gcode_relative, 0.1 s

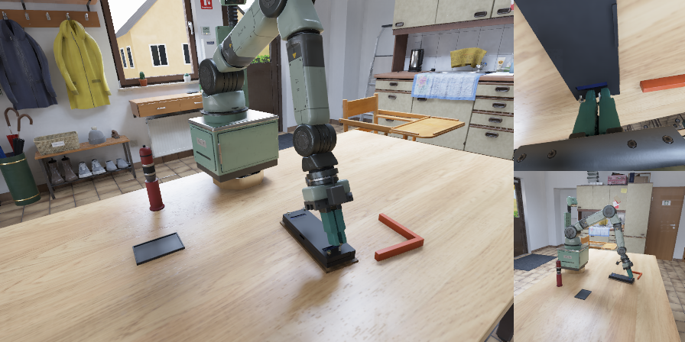R 540 -68 815, 42 -10 -90, 22 98 0, 8. Camera 888 -491 1195, -78 50 -37, 56 82 -6

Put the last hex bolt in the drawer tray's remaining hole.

G91 G1 X0.0 Y0.0 Z-1.8 A0.0 B0.0 C0.0 S0.4
